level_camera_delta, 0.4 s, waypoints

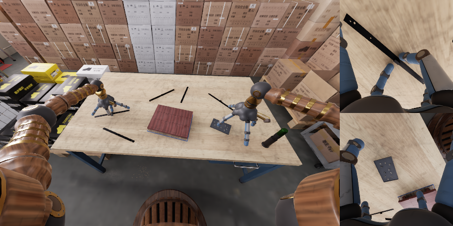R 430 662 454, 0 100 0, -100 0 0, 195, tips 0 -110 179, 146 0 158, 0 109 179, -146 0 158. L -503 813 684, 0 100 0, 25 0 -97, 27, tips 0 23 179, 146 0 158, 0 -24 178, -146 0 157. Base. Head 0 50. Camera 831, 0 77 64, 100 0 0

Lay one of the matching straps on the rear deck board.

R500500501t500500500i500500500m500500500r500500500 L500502500500499500489t500493501i500500500m500506500r500500500 B500500500 E499501
